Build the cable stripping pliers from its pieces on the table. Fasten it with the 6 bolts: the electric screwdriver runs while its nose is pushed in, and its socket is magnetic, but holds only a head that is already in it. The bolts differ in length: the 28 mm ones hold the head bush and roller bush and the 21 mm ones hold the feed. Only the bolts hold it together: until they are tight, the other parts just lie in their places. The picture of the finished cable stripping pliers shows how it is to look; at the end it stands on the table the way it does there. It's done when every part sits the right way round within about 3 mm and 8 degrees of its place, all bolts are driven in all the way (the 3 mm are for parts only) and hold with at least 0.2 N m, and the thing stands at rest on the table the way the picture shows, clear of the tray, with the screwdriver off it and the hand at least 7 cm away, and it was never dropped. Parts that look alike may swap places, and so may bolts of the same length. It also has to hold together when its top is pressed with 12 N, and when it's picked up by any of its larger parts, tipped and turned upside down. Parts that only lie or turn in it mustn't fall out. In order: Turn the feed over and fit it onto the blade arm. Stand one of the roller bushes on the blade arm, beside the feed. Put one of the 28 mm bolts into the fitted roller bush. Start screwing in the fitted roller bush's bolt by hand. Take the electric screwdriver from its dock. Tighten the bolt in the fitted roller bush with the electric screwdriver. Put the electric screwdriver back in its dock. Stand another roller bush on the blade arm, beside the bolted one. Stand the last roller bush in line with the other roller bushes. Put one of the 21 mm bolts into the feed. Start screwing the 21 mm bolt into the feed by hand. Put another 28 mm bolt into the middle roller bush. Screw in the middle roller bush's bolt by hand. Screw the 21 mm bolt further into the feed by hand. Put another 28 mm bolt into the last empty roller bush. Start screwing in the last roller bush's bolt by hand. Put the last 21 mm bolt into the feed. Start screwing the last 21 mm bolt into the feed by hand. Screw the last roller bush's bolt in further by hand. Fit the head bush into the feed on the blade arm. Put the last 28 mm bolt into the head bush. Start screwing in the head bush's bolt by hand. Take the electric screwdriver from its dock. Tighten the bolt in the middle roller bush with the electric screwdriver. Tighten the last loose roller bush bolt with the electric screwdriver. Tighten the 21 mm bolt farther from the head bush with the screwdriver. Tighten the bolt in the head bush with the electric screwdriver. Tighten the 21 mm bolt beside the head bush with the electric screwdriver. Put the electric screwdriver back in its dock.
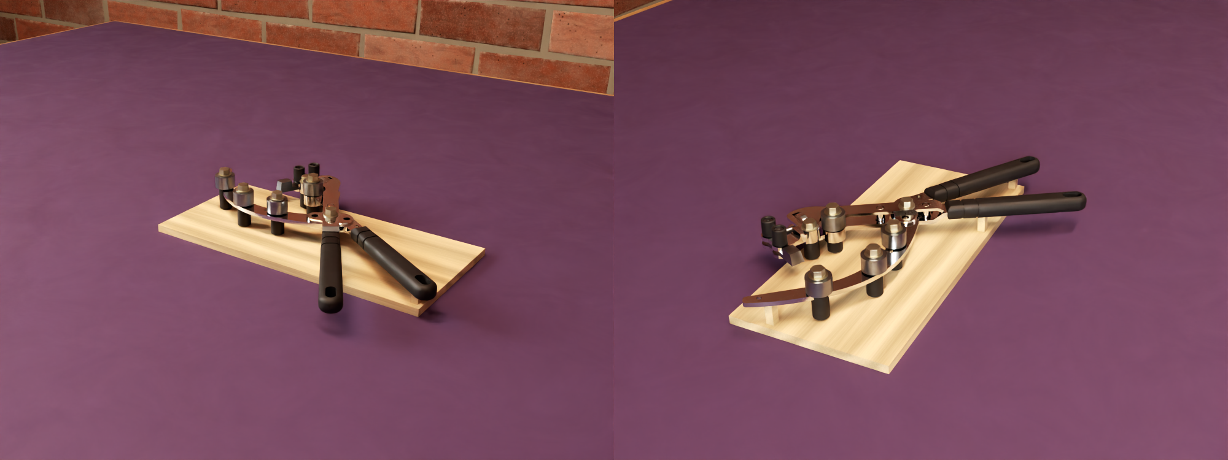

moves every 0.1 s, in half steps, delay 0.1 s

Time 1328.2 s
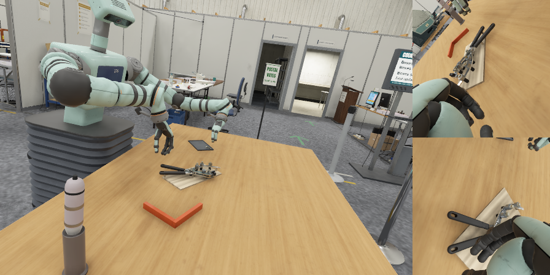C518 R470587456490588454567541563019t513523604i520555606m505556605e425529398 L523600538500600500525500597004t515473590i515449591m505464562e466561591

R498500550482470502500 L501524555501514501500
R498498550482472502500 L499524540500510500500
R495496550482472499500 L498518526
R495496550483470498500 L499508513501502499500
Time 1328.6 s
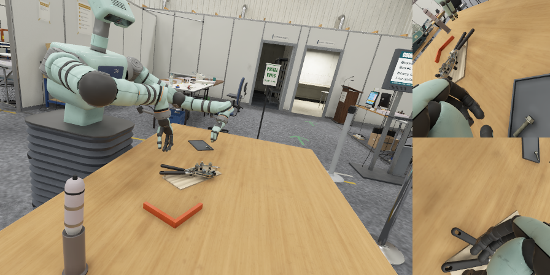C518 R470587467501580440551551569019t513523604i520555606m505556605e436529409 L524605549499600500535501594004t515473590i515449591m505464562e466561592

R496496548481470496500 L499502504
R496498545481470496500 L500498500
R496498545483470495500
R496498545483470495500
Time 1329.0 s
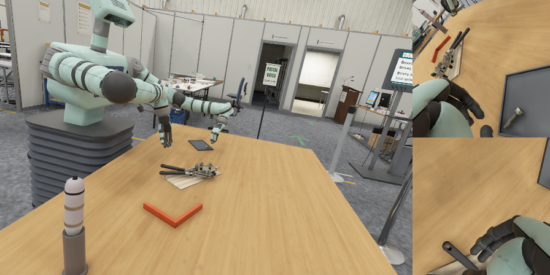C518 R470587476516572432537560571019t513523604i520555606m505556605e442528418 L524607551499600500535500594004t515473590i515449591m505464562e466561592

R496498545483470492500
R496498545484470491500
R495498547484470491500
R493500546484470491500
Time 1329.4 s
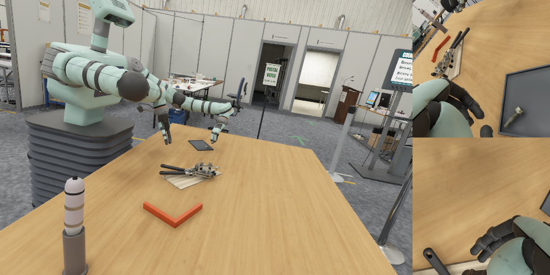C518 R471587488538559429523568569019t513523604i520555606m505556605e449528433 L525607551500600500535500594004t515473590i515449591m505464562e466561592

R493498546485470489500
R495496544485470489500
R496496543487470488500
R493498543488470486500
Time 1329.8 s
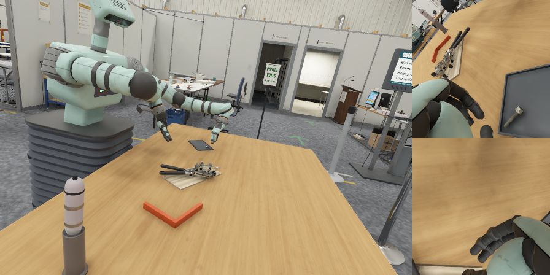C518 R470587499559547434513575565019t513523604i520555606m505556605e452528445 L525607551500600500535500594004t515473590i515449591m505464562e466561592

R494500541488470486500
R494500541488470486500
R494500541490470485500
R493498543491470483500
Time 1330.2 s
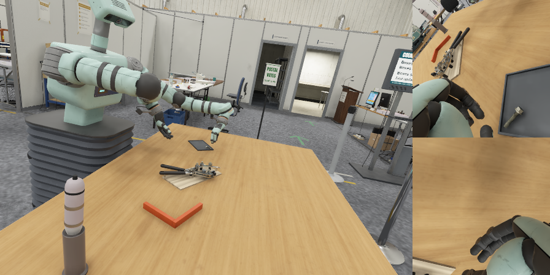C518 R470587509577534446507580560019t513523604i520555606m505556605e453530454 L525607551500600500535500594004t515473590i515449591m505464562e466561592

R496500540492470485500
R498506534494474486500
R502512524497480489500
R507516510498488493500
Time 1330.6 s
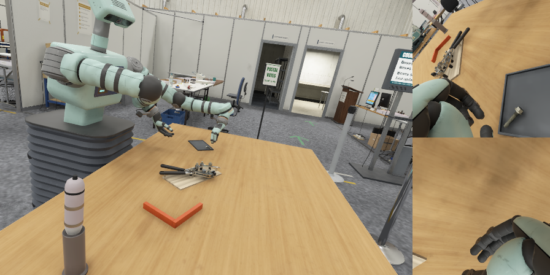C518 R470588518590522462504583556020t513523604i520555606m505556605e453533459 L525607551500600500535500594004t515473590i515449591m505464562e466561592

R507514501
R504508498
hold
R499498499
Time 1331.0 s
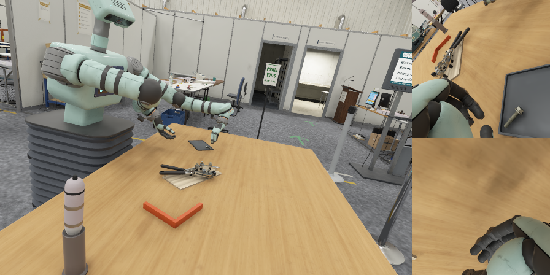C518 R472591519591519465504583556020t513523604i520555606m505556605e453535459 L525607551500600500535500594004t515473590i515449591m505464562e466561592

hold
R496498499
hold
hold
hold
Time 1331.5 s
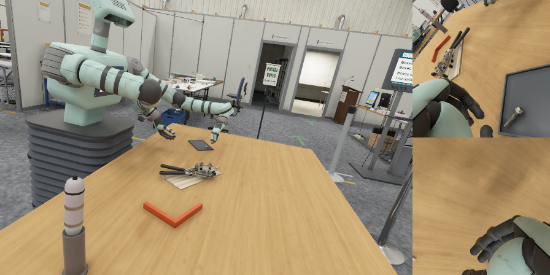C518 R472591519591520465504583556020t513523604i520555606m505556605e453535459 L525607551500600500535500594004t515473590i515449591m505464562e466561592

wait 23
Lt500499500
L494498500
L489500500t500497499i500502499m500500499
L479508505500502500500t501495498i501505498m500500497
L469520510501504501500t501494498i501505498
L469522510501504501500m500500497
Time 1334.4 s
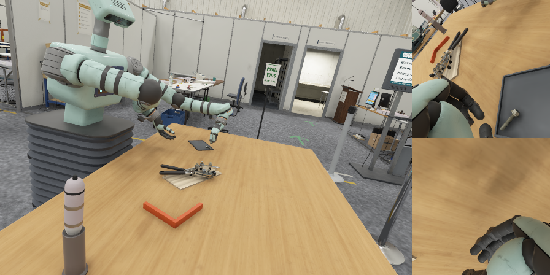C518 R472591519591520465504583556020t513523604i520555606m505556605e453535459 L522609552500600500536500593000t515470589i516451590m506464561e463564595

L476520505500504500500t500496499i500503499m500500497
L486518501
L493514499t500498500i500502500m500500497
L496510499t500498500i500502500
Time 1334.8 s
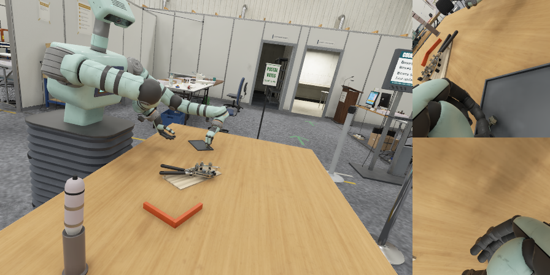C518 R472591519591520465504583556020t513523604i520555606m505556605e453535459 L518614553499600501538500592000t515465588i516455589m506464557e461566596

L499506499t499504503i499497503m500500502
Lt499505503
L499504499i499496503m500500503
Lt500502501m500500502
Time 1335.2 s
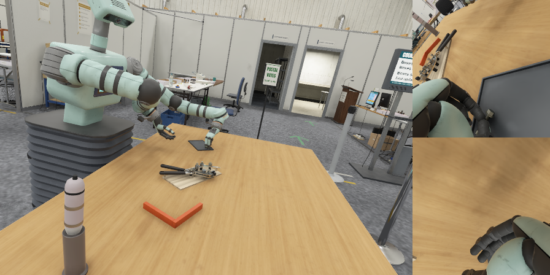C518 R472591519591520465504583556020t513523604i520555606m505556605e453535459 L518615553499600501538500592000t515469590i516455589m506464558e461567595

Li499496504m500500502
Lt500499500i499495504
Lm500500502
Li499495505
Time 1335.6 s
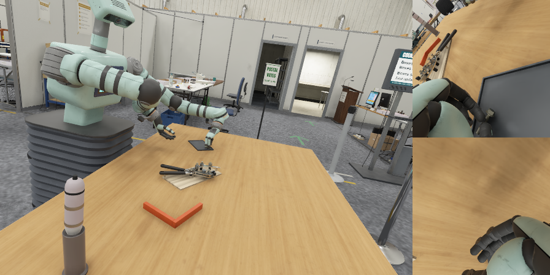C518 R472591519591520465504583556020t513523604i520555606m505556605e453535459 L518615553499600500538500592000t515469591i516454590m506464560e461566595

Li499495505m500500502
L494502500i498494505
L493504502
L489504503
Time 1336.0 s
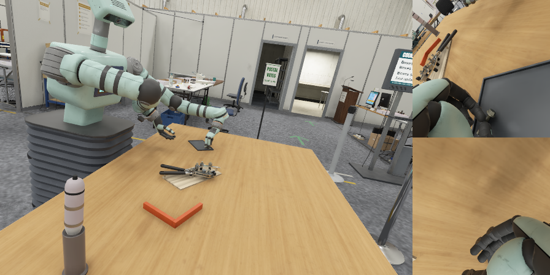C518 R472591519591520465504583556020t513523604i520555606m505556605e453535459 L518614553499600500538500592000t515469591i516453591m506464562e461567596

L485504505i498494504
L486500506
L487496505t500502500i498492504
L494488500t500504500i498490503
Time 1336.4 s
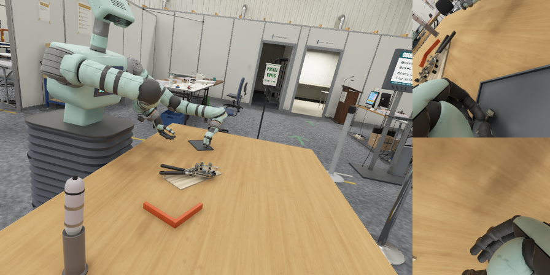C518 R472591519591520465504583556020t513523604i520555606m505556605e453535459 L516614553499600501538500592000t515469591i515452592m506464562e459567598

L504478496
L517468491i499496500
L525464488i501503498
L522468488i501505497
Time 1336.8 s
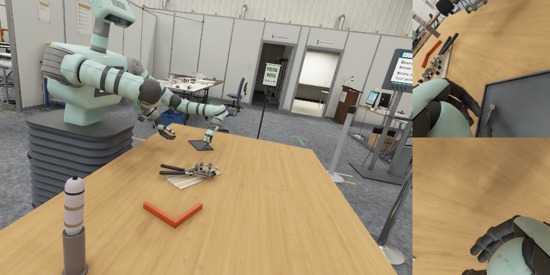C518 R472591519591520465504583556020t513523604i520555606m505556605e453535459 L518610553499600501538500592007t515472591i514443595m506464562e462564596

L514480491i501505498
L505488494
hold
L499496499
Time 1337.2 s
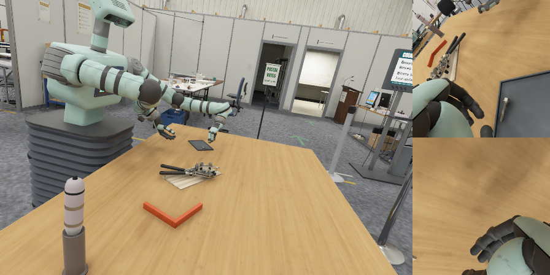C518 R472591519591520465504583556020t513523604i520555606m505556605e453535459 L521606551499600501538500592004t515473591i515448592m506464562e464562594

hold
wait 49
R499496499
R498496496503502503500 L496492499
R498494493507508510500 L496484499500498500500
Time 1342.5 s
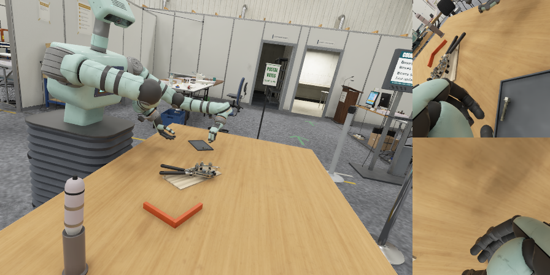C518 R472591519591520465504583556020t513523604i520555606m505556605e453535459 L521606551499600501538500592004t515473591i515448592m506464562e464562594

R498490490510512515500 L497482497500494500500
R499488486515516519500 L497486497500484500500
R499490483518518522500 L496492496500474500500
R499490483519520523500 L494498495500468500500
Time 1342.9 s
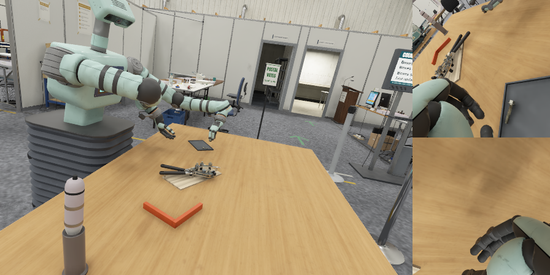C518 R472590517584535458499577563020t513523604i520555606m505556605e453534453 L521604551499600501530499595004t515473591i515448592m506464562e462563598

R501488482522520523500 L496502496500466500500
R501488482523520522500 L496506496499464499500
R501490482523520519500 L494506495499464499500
R501490482525518517500 L494504497500468500500
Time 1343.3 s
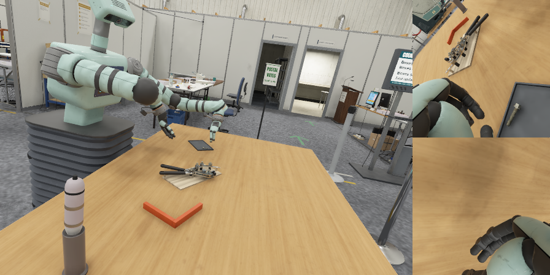C518 R472589513571554454497567574020t513523604i520555606m505556605e452533446 L521605550499600501507500600004t515473591i515448592m506464562e459566602

R501490482526518519500e487518452 L494502497500472500500
R501490482526520516500 L496500496500480500500
R501490482527520515500 L497498497500490500500
R502488480529518513500 L499498499
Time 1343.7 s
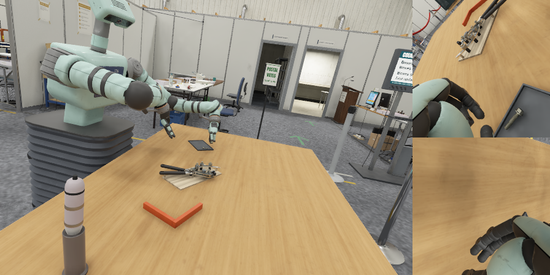C518 R473588509554573458502549587020t513523604i520555606m505556605e448537433 L521606549499600500485499599004t515473591i515448592m506464562e455569605

R501490479529518510500
R501492479529520510500
R499492480530520509500
R499492480530518506500
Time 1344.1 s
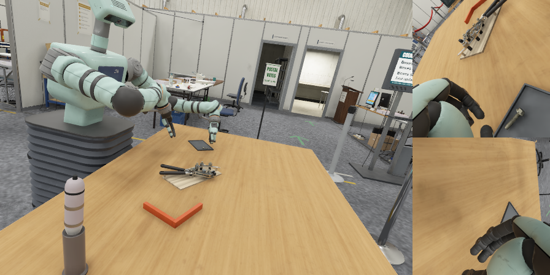C518 R473586505541586469512528595020t513523604i520555606m505556605e443541422 L521607549499600500484500599004t515473591i515448592m506464562e455569605

R499492477530518506500
R499492477530520506500
R501492479531520502500
R499492480531518499500
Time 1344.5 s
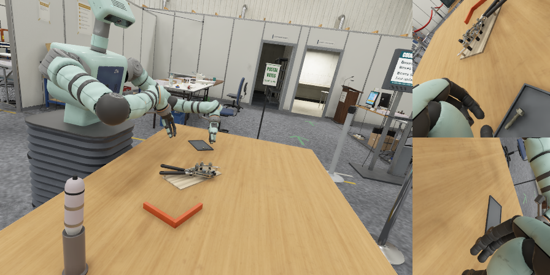C518 R473585500533593485526507596020t513523604i520555606m505556605e434547412 L521607549499600500485500599004t515473591i515448592m506464562e455569605

R498492479531518499500
R498494479530518497500
R498496482531518496500
R498494482530520495500
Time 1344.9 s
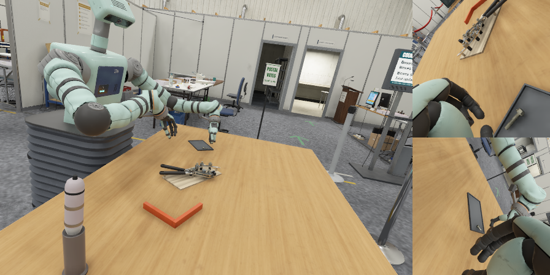C518 R473584497533594500538487592020t513523604i520555606m505556605e426552406 L521607549499600500485500599004t515473591i515448592m506464562e455569605

R498494482531520493500
R496494480531520490500
R496496480528518490500
R498502485525516491500
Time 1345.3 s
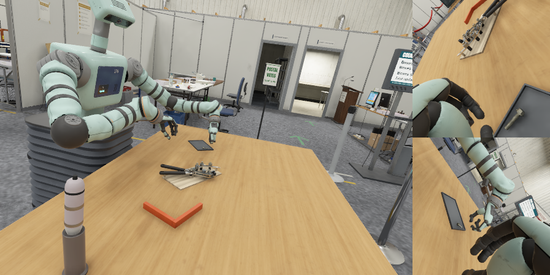C518 R473583492540590518551462577020t513523604i520555606m505556605e410564401 L521607549499600500485500599004t515473591i515448592m506464562e455569605

R500510489521514489500
R503518494512510492500
R504522498506504497500
R501516501503502497500
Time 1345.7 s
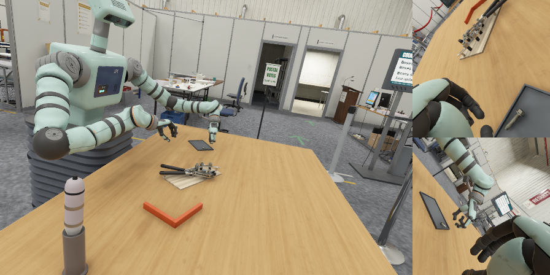C518 R474586490546585526555450567020t513523604i520555606m505556605e401572402 L520606549499600500485500599004t515473591i515448592m506464562e455569605

R500508503
R499502501500500500500
hold
hold
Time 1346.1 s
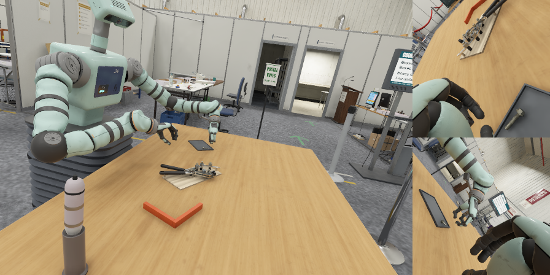C518 R475588490547584527554449566020t513523604i520555606m505556605e400573403 L521607549499600500485499599004t515473591i515448592m506464562e455569605

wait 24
Lt500499500i500504500
L493500499t500498500
L487506499
L477514498t500501499i500501499
L470522497499502499500t500498498i501504498m500500499
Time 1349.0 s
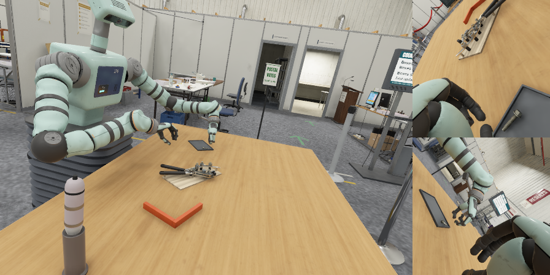C518 R475588490547584527554449566020t513523604i520555606m505556605e400573403 L519608549499600500485499599001t515471591i515451592m506464562e454570606

L473524497t500496498i501506497m500500497
L481520496t501494498i501506497
L490516499m500500497
L494512500t500501502i499496502m499500502
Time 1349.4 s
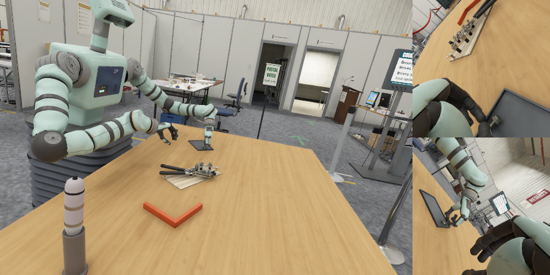C518 R475588490547584527554449566020t513523604i520555606m505556605e400573403 L514613548499600500485500599000t515468589i516457589m506464560e449574607

L497506500m500500502
L499502499m500500502
Lm500499501
hold
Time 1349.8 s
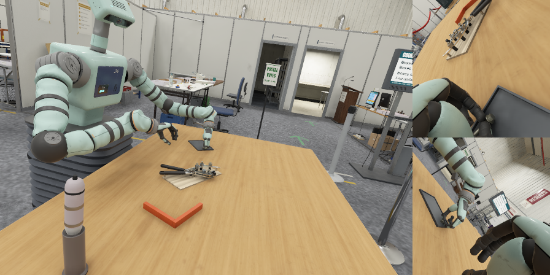C518 R475588490547584527554449566020t513523604i520555606m505556605e400573403 L514615548499600500485500599000t515469591i515453591m506464561e449575607

hold
Lm500500501
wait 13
L497496500500502500500
L497496500500506500500
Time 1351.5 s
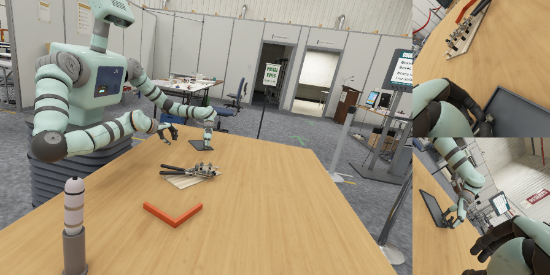C518 R475588490547584527554449566020t513523604i520555606m505556605e400573403 L514615548499600500486500599000t515469591i515452592m505463563e449575607

L499496501500510500500
L499498504500520500500
L497498506500530500500
L497496506501534499500
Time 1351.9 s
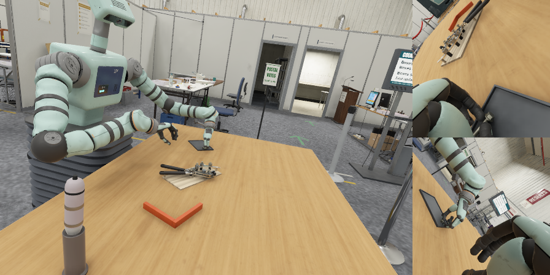C518 R475588490547584527554449566020t513523604i520555606m505556605e400573403 L514615549499600500501500600000t515469591i515452592m505463563e451573605

L499496507501534499500
L499496507500536500500
L497496506500536500500
L497498506501534501500
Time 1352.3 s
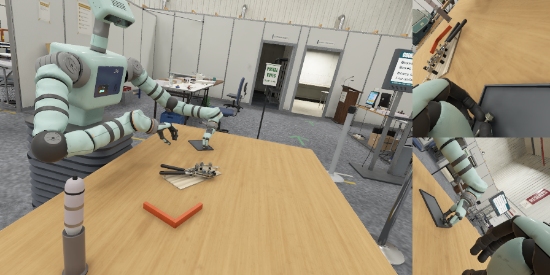C518 R475588490547584527554449566020t513523604i520555606m505556605e400573403 L514615551500600500525500597000t515469591i515452592m505463563e455571602

L497498506501534501500
L499496504500536500500
L499494504501534499500
L497492506501528499500
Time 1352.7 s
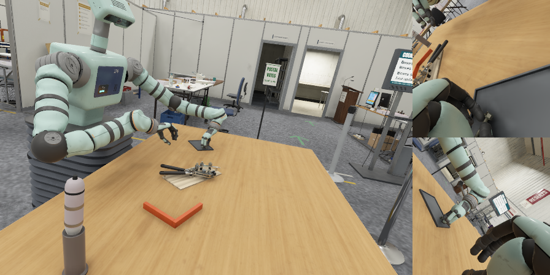C518 R475588490547584527555449566020t513523604i520555606m505556605e400573403 L514615552500600500553500585000t515469591i515452592m505463563e461566596

L499488504500522500500t500502500i500497500
L500480500500512500500t500504500i500496500
L503474494
L515468487
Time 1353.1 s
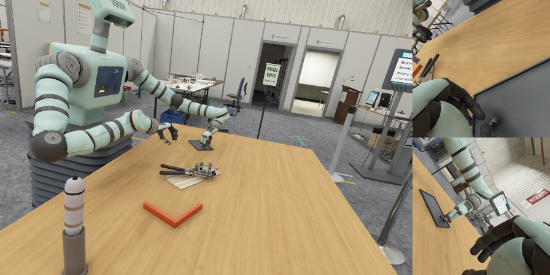C518 R475588490547584527554449566020t513523604i520555606m505556605e400573403 L514612552500600500561500579003t515472591i515449592m505463563e463564595

L523466481
L519472482
L510482490
L504490496
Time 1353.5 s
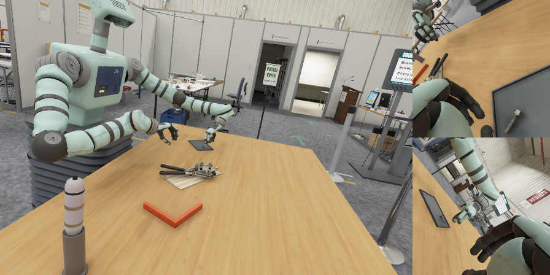C518 R475588490547584527554449566020t513523604i520555606m505556605e400573403 L519607549500600500561500579005t515473591i515449592m505463563e467559590

hold
hold
L497496500
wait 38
L496498502
L494502503500496500500
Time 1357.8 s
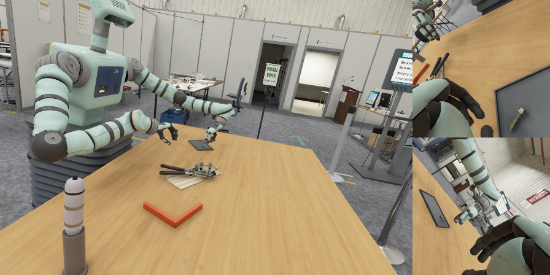C518 R475588490547584527554449566020t513523604i520555606m505556605e400573403 L519607548500600500561500579005t515473591i515449592m505463563e468559590

L490510507500490500500
L485522516500480500500
L484528518500476500500
L489528512500482500500
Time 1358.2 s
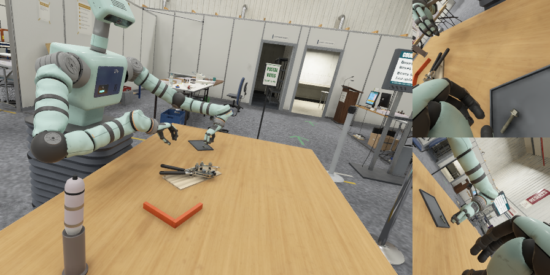C518 R475588490547584527554449566020t513523604i520555606m505556605e400573403 L517611551500600501552500585005t515473591i515449592m505463563e463564595

L495526506500490500500
L497518503
L497508500
hold
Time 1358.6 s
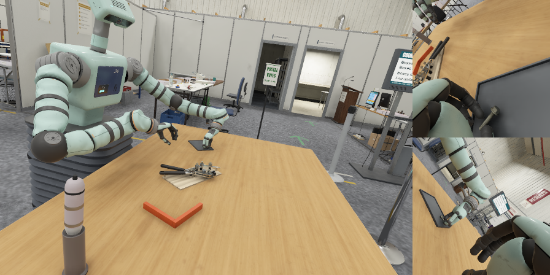C518 R475588490547584527554449566020t513523604i520555606m505556605e400573403 L516616552499600501546500589004t515473591i515449591m505463563e462566595

L497500500i499499500
hold
Lt500495500i500504501
hold
hold
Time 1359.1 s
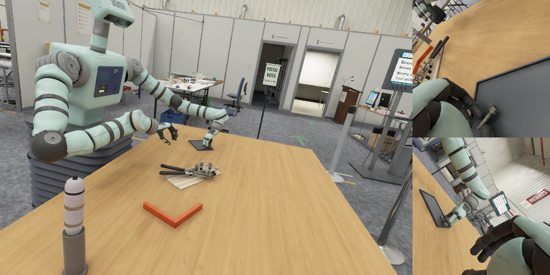C518 R474588490547584527554449566020t513523604i520555606m505556605e400573403 L516616552499600501546500589000t515470590i515451591m505463563e462566595

Lt500497500i500504500
Lt500498500i501504500
Lt500497500i501504500
Lt500498498i500502499m500500499
